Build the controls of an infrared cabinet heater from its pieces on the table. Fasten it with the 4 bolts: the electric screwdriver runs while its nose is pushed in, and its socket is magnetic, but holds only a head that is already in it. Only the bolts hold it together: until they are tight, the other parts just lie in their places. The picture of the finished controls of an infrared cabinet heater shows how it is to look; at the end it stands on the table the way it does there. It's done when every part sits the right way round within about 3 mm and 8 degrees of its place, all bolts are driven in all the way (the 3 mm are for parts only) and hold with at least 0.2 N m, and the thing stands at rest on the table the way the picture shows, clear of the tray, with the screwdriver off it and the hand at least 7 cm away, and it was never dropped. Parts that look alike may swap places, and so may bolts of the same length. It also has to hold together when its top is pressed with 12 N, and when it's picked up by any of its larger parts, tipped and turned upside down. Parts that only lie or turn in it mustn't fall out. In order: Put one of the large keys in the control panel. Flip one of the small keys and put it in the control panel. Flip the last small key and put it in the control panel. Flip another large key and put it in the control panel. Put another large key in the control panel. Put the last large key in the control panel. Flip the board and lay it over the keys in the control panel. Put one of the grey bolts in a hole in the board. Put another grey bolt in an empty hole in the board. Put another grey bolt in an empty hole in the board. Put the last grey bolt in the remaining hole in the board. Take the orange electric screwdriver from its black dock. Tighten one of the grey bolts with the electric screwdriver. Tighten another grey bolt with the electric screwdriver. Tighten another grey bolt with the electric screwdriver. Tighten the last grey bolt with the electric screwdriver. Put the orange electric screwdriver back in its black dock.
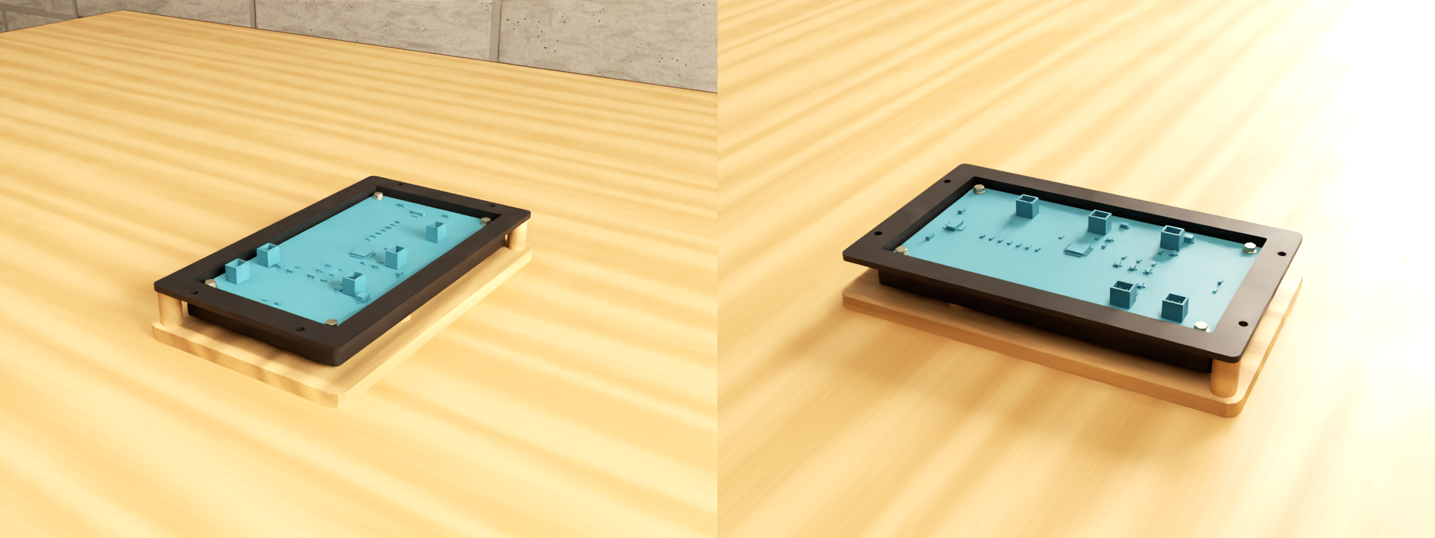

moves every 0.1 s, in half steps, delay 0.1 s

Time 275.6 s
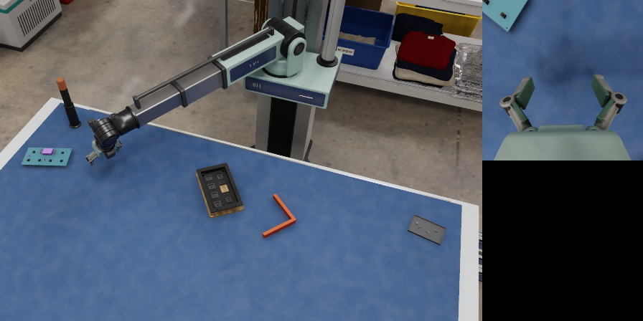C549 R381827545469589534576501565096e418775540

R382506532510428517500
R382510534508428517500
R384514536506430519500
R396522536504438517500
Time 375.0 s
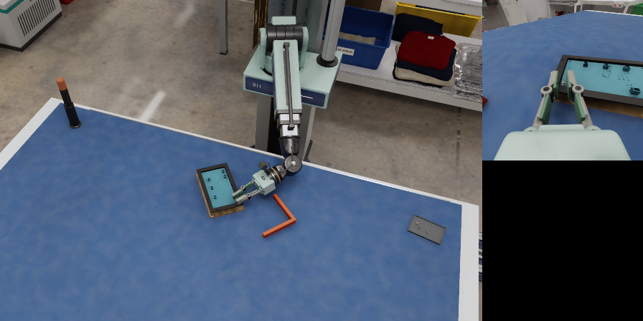C549 R507834500415517451450501587013e556812549

hold
hold
hold
hold
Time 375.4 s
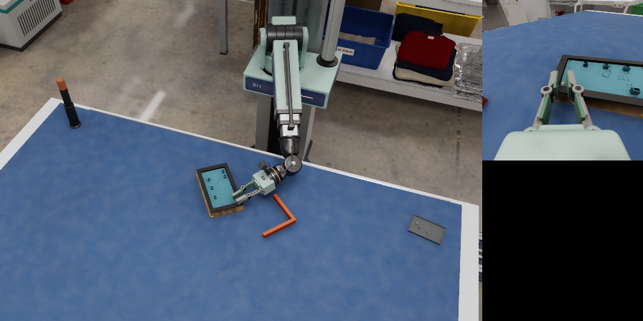C549 R507834500415517451450501587013e556812549

hold
hold
hold
hold
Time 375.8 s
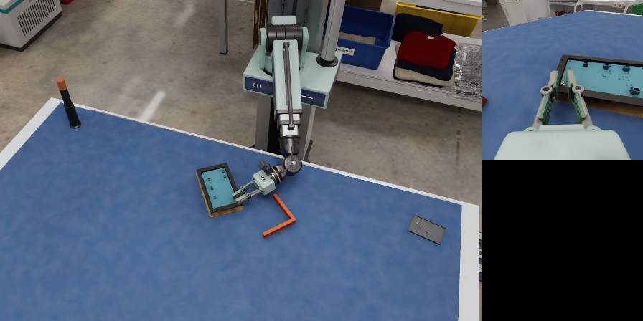C549 R507834500415517451450501587013e556812549

hold
hold
hold
hold
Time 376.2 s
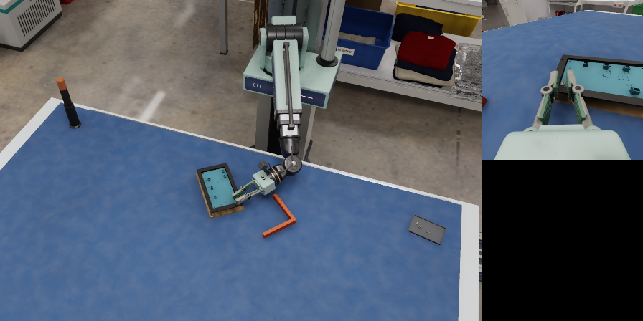C549 R507834500415517451450501587013e556812549

hold
hold
hold
hold
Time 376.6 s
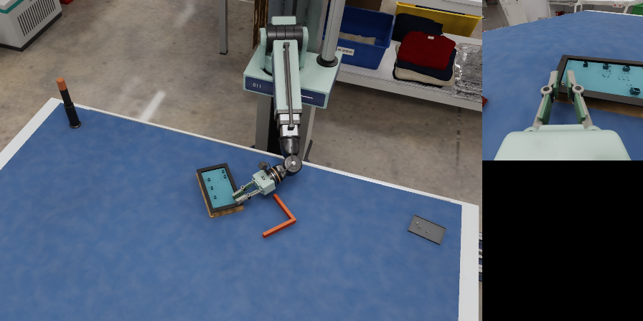C549 R507834500415517451450501587013e556812549

hold
hold
hold
hold
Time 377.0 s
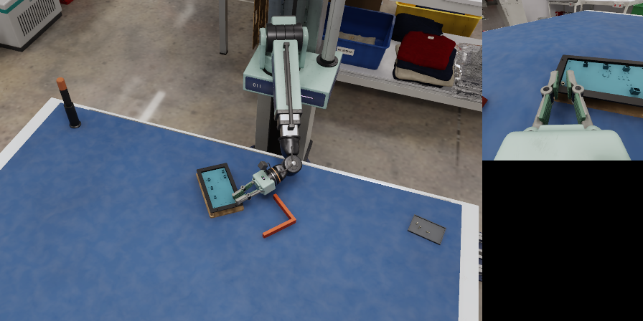C549 R507834500415517451450501587013e556812549

hold
hold
hold
hold
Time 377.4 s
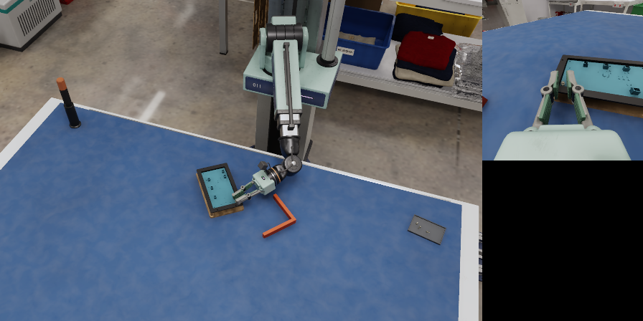C549 R507834500415517451450501587013e556812549

hold
hold
hold
hold
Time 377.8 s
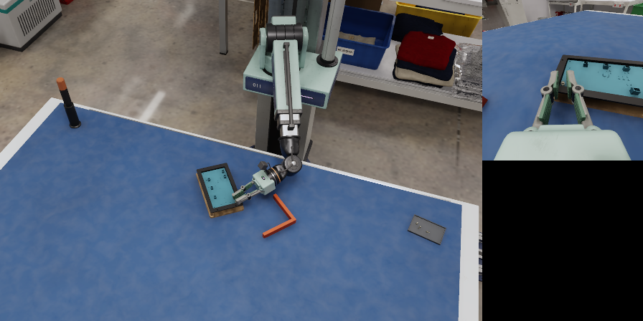C549 R507834500415517451450501587013e556812549

hold
hold
hold
hold
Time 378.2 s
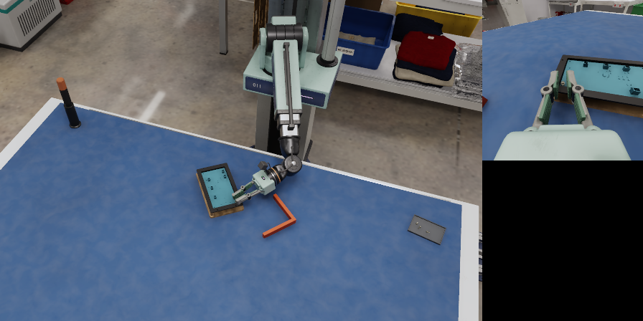C549 R507834500415517451450501587013e556812549

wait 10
R500498500
R500484500
R508470499
R535460495502504496500
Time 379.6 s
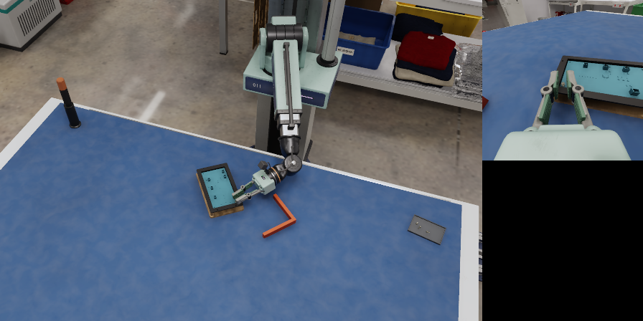C549 R507833500415517451450501587013e556811549

R565462491505508490500
R594476485507512487500
R612494483510514483515
R623504478510516481500
